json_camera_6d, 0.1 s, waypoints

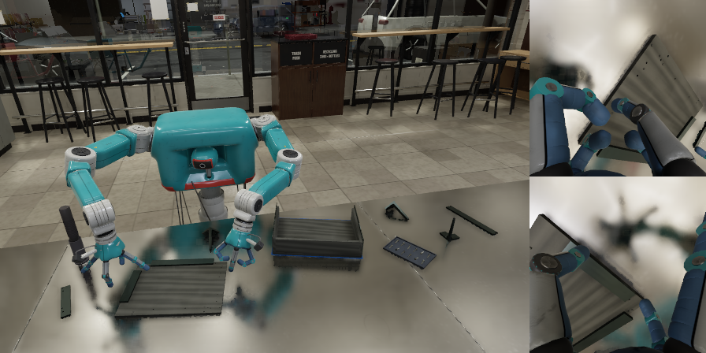R -458 295 1059, 3 89 45, -2 -45 89, 81, tips 0 -47 123, 97 0 108, 0 47 123, -96 0 108. L -103 284 1065, -26 96 8, 0 8 -100, 6, tips 0 0 123, 19 0 91, 0 -19 91, -19 0 91. Base. Camera 793, -3 -89 -45
{"right": {"position": [-0.458, 0.295, 1.059], "rotation": [-0.999, 0.036, -0.004, -0.020, -0.446, 0.895], "gripper": 0.081, "thumb": [0.000, -0.047, 0.123], "index": [0.097, 0.000, 0.108], "middle": [0.000, 0.047, 0.123], "ring": [-0.096, 0.000, 0.108]}, "left": {"position": [-0.103, 0.284, 1.065], "rotation": [0.966, 0.257, 0.024, 0.002, 0.083, -0.997], "gripper": 0.006, "thumb": [0.000, 0.000, 0.123], "index": [0.019, 0.000, 0.091], "middle": [0.000, -0.019, 0.091], "ring": [-0.019, 0.000, 0.091]}, "base": [0.000, 0.000, 0.000]}

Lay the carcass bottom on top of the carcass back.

{"right": {"position": [-0.452, 0.325, 1.073], "rotation": [-0.999, 0.035, -0.004, -0.019, -0.446, 0.895], "gripper": 0.081, "thumb": [0.000, -0.047, 0.123], "index": [0.096, 0.000, 0.108], "middle": [0.000, 0.048, 0.123], "ring": [-0.097, 0.000, 0.108]}, "left": {"position": [-0.109, 0.319, 1.080], "rotation": [0.965, 0.261, 0.025, 0.005, 0.079, -0.997], "gripper": 0.006, "thumb": [0.000, 0.000, 0.123], "index": [0.020, 0.000, 0.092], "middle": [0.000, -0.020, 0.091], "ring": [-0.020, 0.000, 0.091]}, "base": [0.000, 0.000, 0.000]}
